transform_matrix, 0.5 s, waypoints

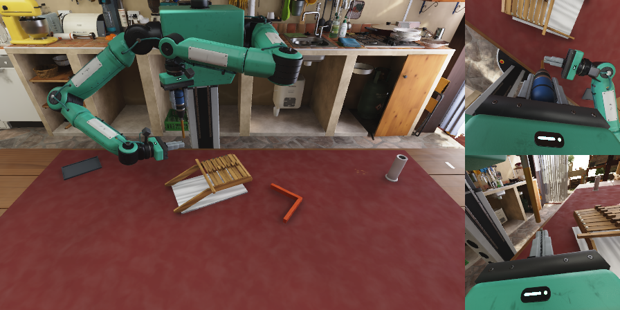R 313 -155 117, -29 95 -15, 96 29 0, 2. L 307 -138 294, -1 -1 -100, 29 -96 0, 36. Base. Camera 1194 -165 700, -77 21 -60, 25 97 1
right matrix: -0.045 0.957 -0.286 0.313 0.147 0.289 0.946 -0.155 0.988 0.001 -0.154 0.117; gripper: 0.002
left matrix: 0.958 0.287 -0.007 0.307 0.287 -0.958 -0.006 -0.138 -0.009 0.004 -1.000 0.294; gripper: 0.036
base: 0.000 0.000 0.000

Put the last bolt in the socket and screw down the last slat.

right matrix: -0.045 0.957 -0.285 0.314 0.147 0.289 0.946 -0.155 0.988 0.001 -0.154 0.117; gripper: 0.000
left matrix: 0.958 0.287 -0.010 0.311 0.287 -0.958 -0.003 -0.146 -0.010 0.000 -1.000 0.279; gripper: 0.026
base: 0.000 0.000 -0.001
